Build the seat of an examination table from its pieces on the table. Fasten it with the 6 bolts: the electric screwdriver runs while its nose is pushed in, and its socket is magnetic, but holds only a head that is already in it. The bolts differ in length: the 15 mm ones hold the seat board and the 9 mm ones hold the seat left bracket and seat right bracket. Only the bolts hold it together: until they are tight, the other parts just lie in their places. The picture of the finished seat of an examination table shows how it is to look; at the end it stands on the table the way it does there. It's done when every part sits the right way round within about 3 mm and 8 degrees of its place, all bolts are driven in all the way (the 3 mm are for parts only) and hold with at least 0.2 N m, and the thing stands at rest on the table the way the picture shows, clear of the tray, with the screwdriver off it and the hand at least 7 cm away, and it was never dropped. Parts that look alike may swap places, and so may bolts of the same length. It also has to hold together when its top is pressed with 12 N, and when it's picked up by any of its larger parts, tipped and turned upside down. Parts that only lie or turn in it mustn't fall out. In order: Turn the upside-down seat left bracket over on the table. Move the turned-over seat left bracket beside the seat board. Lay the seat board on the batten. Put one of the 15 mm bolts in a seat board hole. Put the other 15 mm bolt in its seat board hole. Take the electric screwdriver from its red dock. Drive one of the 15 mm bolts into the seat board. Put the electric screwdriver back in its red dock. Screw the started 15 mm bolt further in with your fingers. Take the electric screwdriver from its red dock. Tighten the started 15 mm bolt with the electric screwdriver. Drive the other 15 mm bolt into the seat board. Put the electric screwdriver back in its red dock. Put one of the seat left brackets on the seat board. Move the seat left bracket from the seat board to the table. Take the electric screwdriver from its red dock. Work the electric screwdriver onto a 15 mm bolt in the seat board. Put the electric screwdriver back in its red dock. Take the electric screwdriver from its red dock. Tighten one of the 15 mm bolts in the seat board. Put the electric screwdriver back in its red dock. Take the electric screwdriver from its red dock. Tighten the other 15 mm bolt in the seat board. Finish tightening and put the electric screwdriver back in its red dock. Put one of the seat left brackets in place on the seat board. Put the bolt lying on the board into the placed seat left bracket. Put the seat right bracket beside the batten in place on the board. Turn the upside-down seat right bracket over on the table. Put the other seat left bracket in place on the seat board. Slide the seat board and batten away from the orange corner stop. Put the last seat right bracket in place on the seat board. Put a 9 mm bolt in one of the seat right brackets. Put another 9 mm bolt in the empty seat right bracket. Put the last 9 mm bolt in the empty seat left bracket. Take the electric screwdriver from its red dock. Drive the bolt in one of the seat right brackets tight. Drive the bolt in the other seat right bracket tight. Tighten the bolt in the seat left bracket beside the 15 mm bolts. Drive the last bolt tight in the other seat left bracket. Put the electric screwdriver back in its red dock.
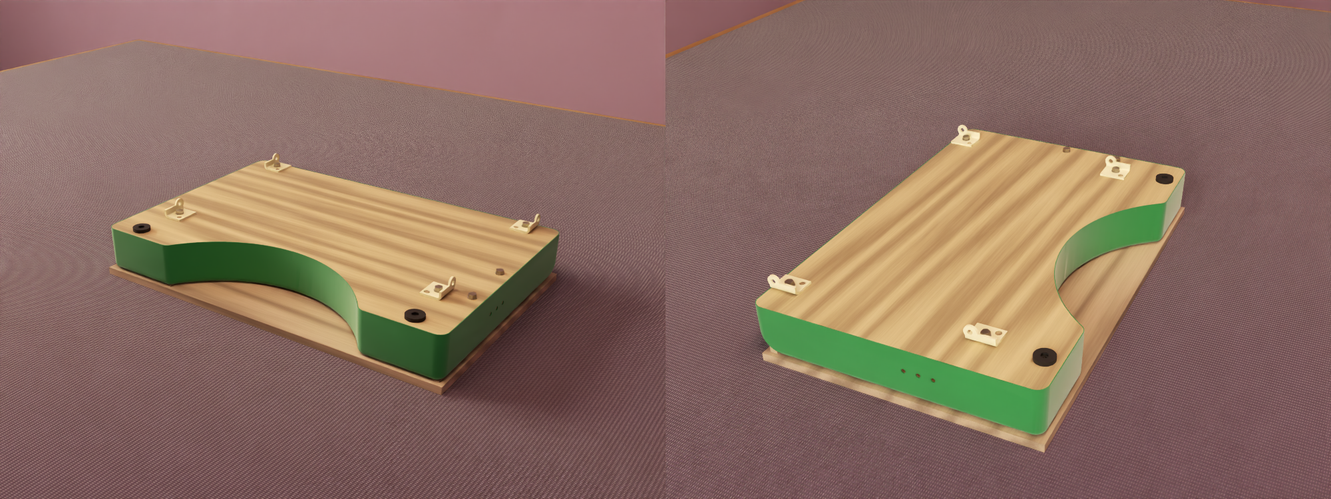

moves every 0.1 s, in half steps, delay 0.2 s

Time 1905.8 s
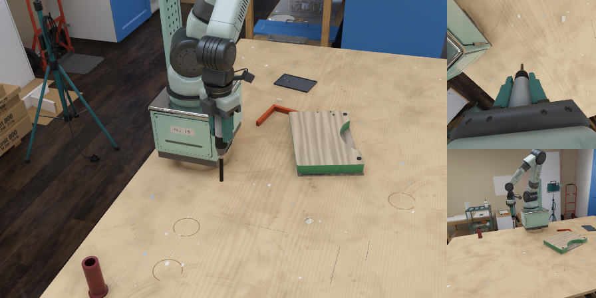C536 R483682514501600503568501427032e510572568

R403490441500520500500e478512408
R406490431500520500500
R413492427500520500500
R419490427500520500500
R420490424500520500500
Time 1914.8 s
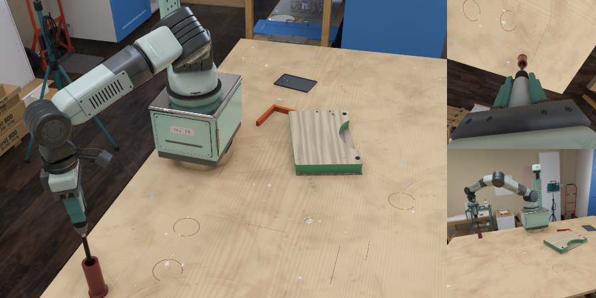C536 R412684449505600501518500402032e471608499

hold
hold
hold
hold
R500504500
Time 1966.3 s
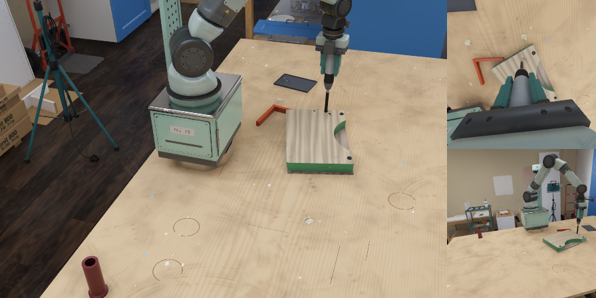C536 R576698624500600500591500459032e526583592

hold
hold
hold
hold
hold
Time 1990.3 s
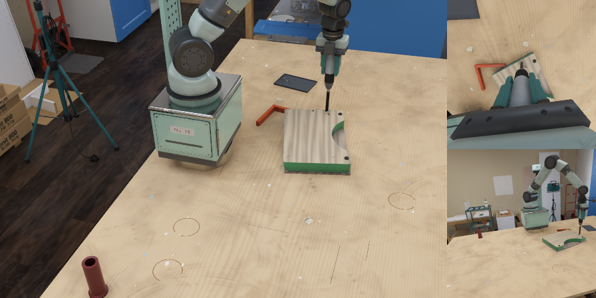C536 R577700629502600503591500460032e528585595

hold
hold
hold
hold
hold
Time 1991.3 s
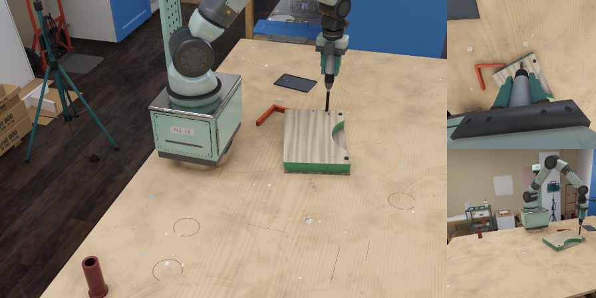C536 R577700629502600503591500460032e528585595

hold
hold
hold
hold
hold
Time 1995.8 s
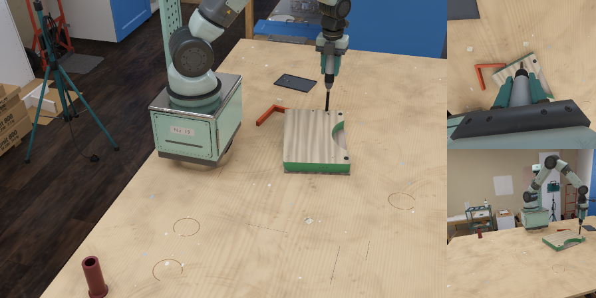C536 R577700629501600503591500460032e528585594

hold
hold
hold
hold
hold
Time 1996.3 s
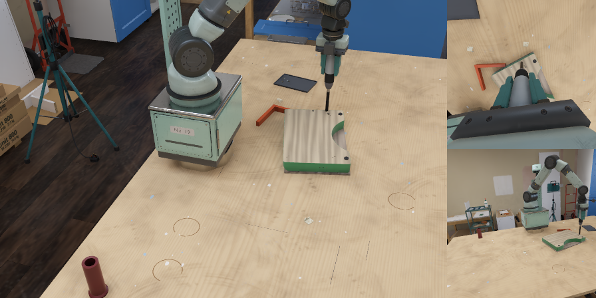C536 R577700629501600503591500460032e528585595

hold
hold
hold
hold
hold
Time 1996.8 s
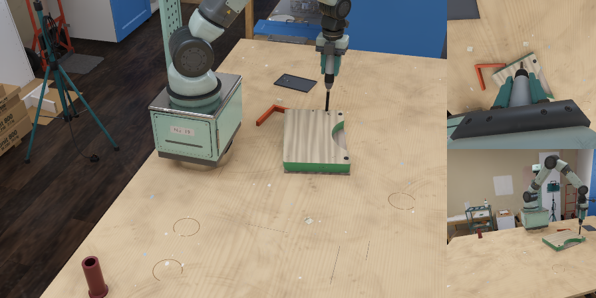C536 R577700629501600503591500460032e528585595

hold
hold
hold
hold
hold
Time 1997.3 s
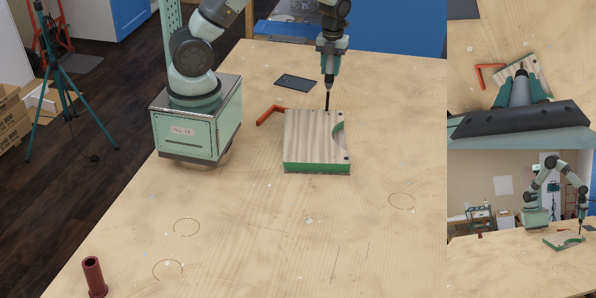C536 R577700629501600503591500460032e528585594

hold
hold
hold
hold
hold
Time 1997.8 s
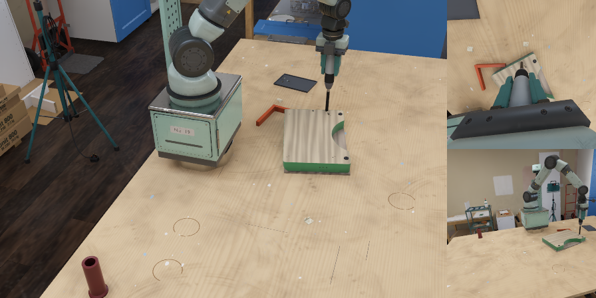C536 R577700629501600503591500460032e528585594

hold
hold
hold
hold
hold
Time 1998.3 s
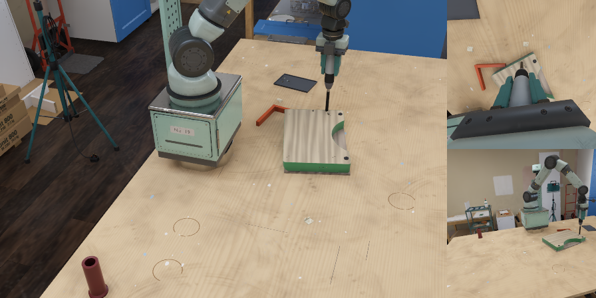C536 R577700629501600503591500460032e528585594

hold
hold
hold
hold
hold
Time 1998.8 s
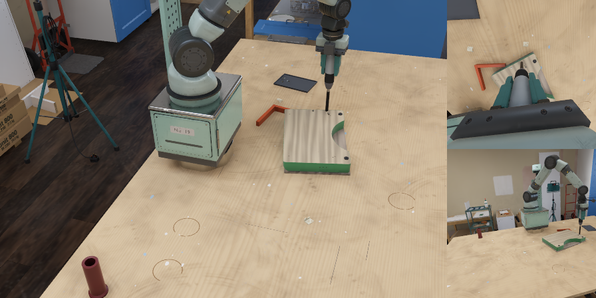C536 R577700629501600503591500460032e528585595

hold
hold
hold
hold
hold
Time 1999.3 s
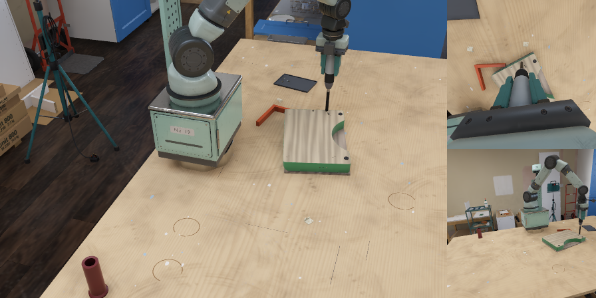C536 R577700629501600503591500460032e528585594

hold
hold
hold
hold
hold
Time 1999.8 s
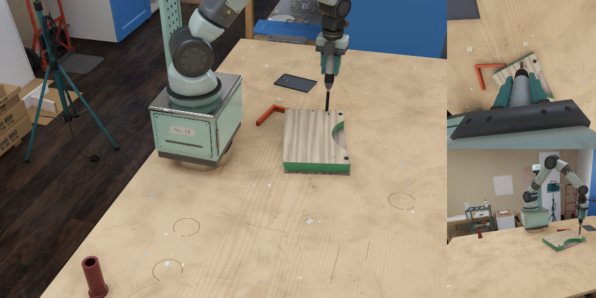C536 R577700629501600503591500460032e528585595

hold
hold
hold
hold
hold
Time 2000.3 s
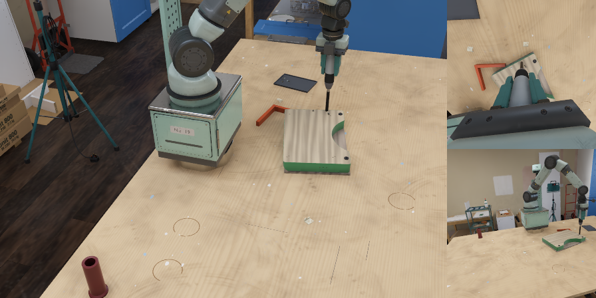C536 R577700629502600503591500460032e528585595

hold
hold
hold
hold
hold
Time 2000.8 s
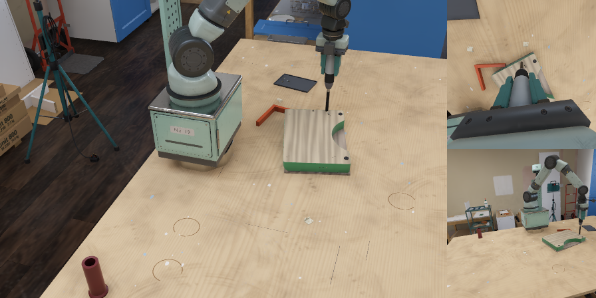C536 R577700629502600503591500460032e528585595

hold
hold
hold
hold
R498500501
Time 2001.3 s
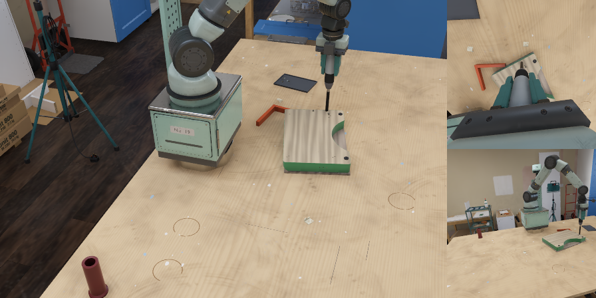C536 R577700629501600503591500460032e528585595

R498498501
R498500501
R500500500
R499502498
hold
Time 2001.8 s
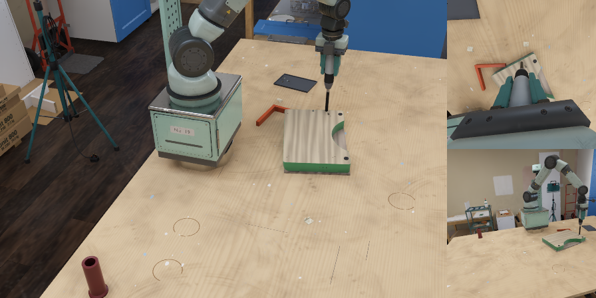C536 R577701629502600503591500460032e528585595

R500500500
R500502500
hold
R500504500
hold
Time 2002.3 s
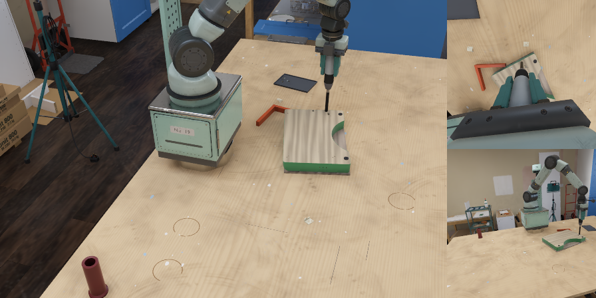C536 R577701629501600503591500460032e528585595

hold
hold
hold
hold
hold
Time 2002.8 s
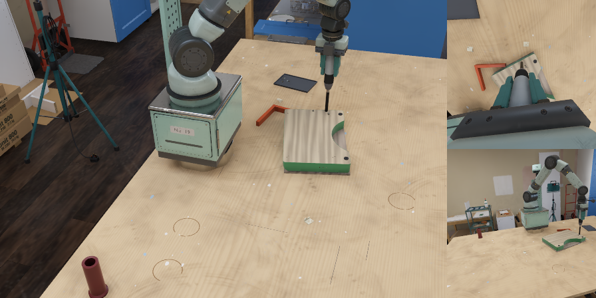C536 R577701629501600503591500460032e528585595

hold
hold
hold
hold
hold
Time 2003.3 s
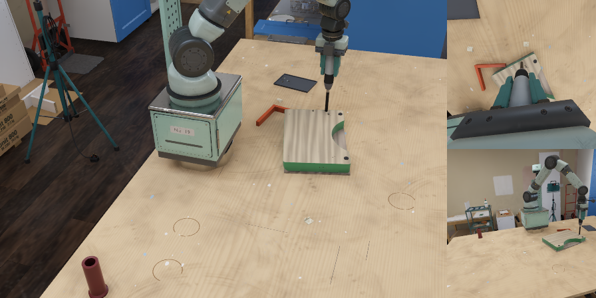C536 R577701629501600503591500460032e528585595

hold
hold
hold
hold
hold
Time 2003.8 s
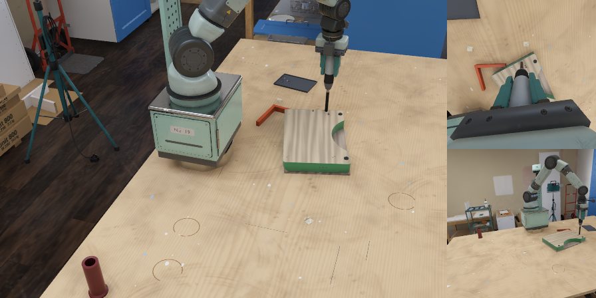C536 R577701629501600503591500460032e528585595

hold
hold
hold
hold
hold
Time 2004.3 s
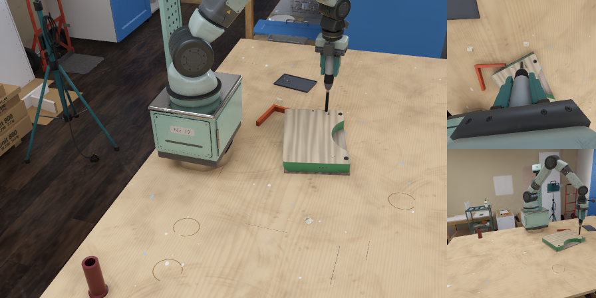C536 R577701629501600503591500460032e528585595

hold
hold
hold
hold
hold
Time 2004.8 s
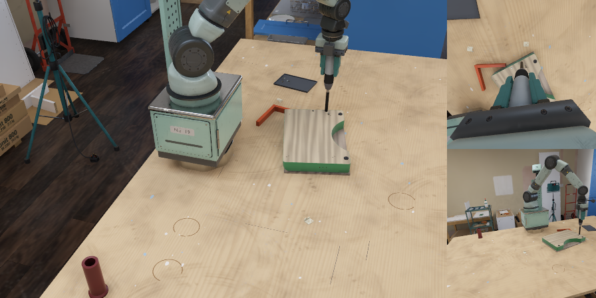C536 R577701629501600503591500460032e528585595

hold
hold
hold
hold
hold
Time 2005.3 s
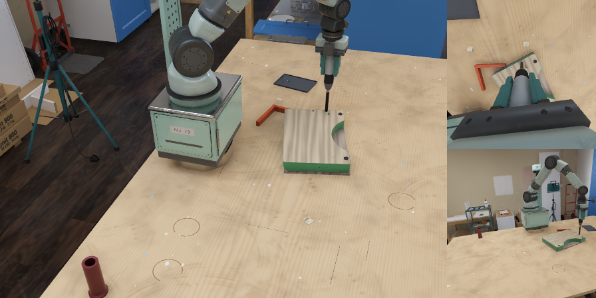C536 R577701629501600503591500460032e528585595

hold
hold
hold
hold
hold
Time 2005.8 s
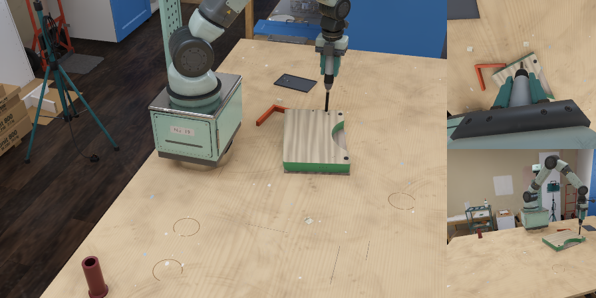C536 R577701629501600503591500460032e528585595

hold
hold
hold
hold
hold
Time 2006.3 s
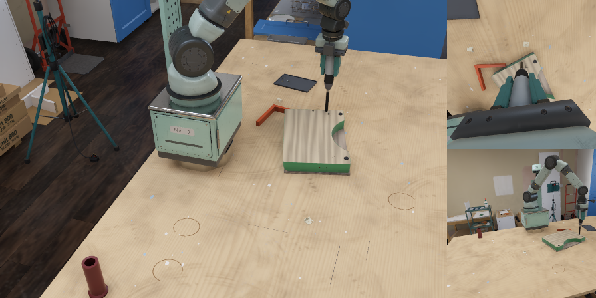C536 R577701629501600503591500460032e528585595

hold
hold
hold
hold
hold
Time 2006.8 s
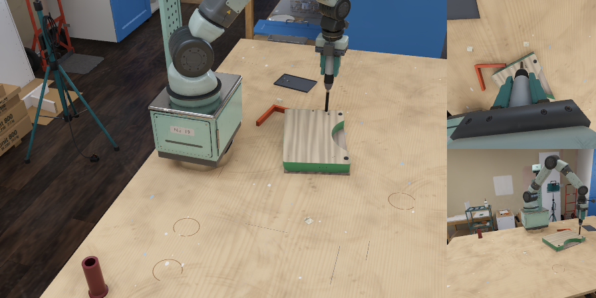C536 R577701629501600503591500460032e528585595

hold
hold
hold
hold
hold
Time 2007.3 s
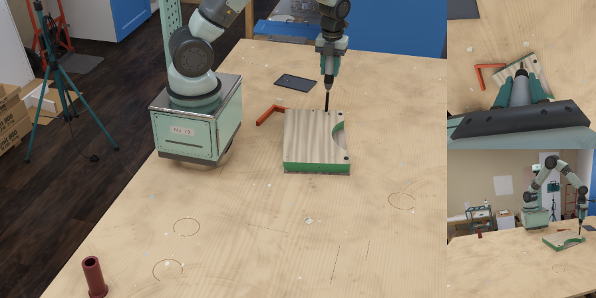C536 R577701629501600503591500460032e528585595

hold
hold
R499502498
R501500497
R502500499500502500500
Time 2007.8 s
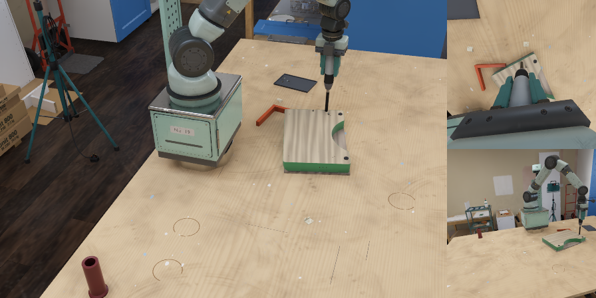C536 R577701629501600503591500460032e528585595

R502500499
R500504500
R500512500
R500514500
R500504500
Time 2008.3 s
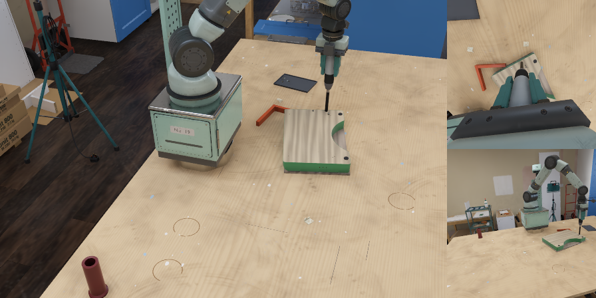C536 R577701629501600503591500459032e528585595

R500494500
R500496500500502500500
hold
hold
hold
